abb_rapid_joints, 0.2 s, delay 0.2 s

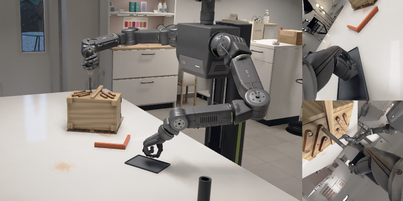R joints 77 69 -86 92 -20 52 3, 560 -230 292, 78 59 -22, -62 76 -18, 0, tips 13 39 102, 17 47 104, 5 28 97, -11 39 103, -24 40 91. L joints 13 55 -33 101 -114 46 159, 462 264 15, 0 0 -100, -73 68 0, 0, tips 15 -34 90, 16 -45 91, 5 -38 52, -9 -36 47, -18 -35 43. Torso joints 731. Base. Camera 1152 1484 622, -47 -84 -26, -88 48 4
T_ROB_R: MoveAbsJ [77.3,69.1,-85.8,91.6,-19.7,51.8,2.6], vmax, fine, tool0;
T_ROB_R: g_MoveTo 0.0;
T_ROB_R: Set_thumb [13.4,39.0,102.0];
T_ROB_R: Set_index [17.3,47.2,104.2];
T_ROB_R: Set_middle [4.6,28.1,97.1];
T_ROB_R: Set_ring [-10.5,39.1,102.6];
T_ROB_R: Set_little [-23.7,39.9,91.2];
T_ROB_L: MoveAbsJ [12.5,55.3,-33.2,101.1,-114.4,46.3,158.9], vmax, fine, tool0;
T_ROB_L: g_MoveTo 0.0;
T_ROB_L: Set_thumb [15.2,-33.9,89.9];
T_ROB_L: Set_index [16.3,-44.9,91.0];
T_ROB_L: Set_middle [5.5,-37.9,52.4];
T_ROB_L: Set_ring [-8.5,-35.8,46.9];
T_ROB_L: Set_little [-18.5,-34.8,42.7];
Set_torso [730.6];
Set_base [0.0,0.0,0.0];

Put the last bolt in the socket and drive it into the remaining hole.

T_ROB_R: MoveAbsJ [77.6,69.2,-85.9,91.7,-20.0,51.8,3.0], vmax, fine, tool0;
T_ROB_R: Set_thumb [11.0,50.5,97.3];
T_ROB_R: Set_index [16.8,37.9,100.9];
T_ROB_R: Set_middle [4.9,26.7,96.7];
T_ROB_R: Set_little [-22.6,37.8,90.1];
T_ROB_L: MoveAbsJ [4.4,59.6,-31.5,111.5,-120.3,43.7,166.6], vmax, fine, tool0;
T_ROB_L: Set_thumb [16.0,-38.7,87.6];
T_ROB_L: Set_index [16.8,-40.3,88.4];
T_ROB_L: Set_middle [5.4,-38.0,52.2];
T_ROB_L: Set_ring [-8.7,-36.1,47.4];
T_ROB_L: Set_little [-18.2,-34.8,42.7];
Set_base [0.0,-0.2,0.0];
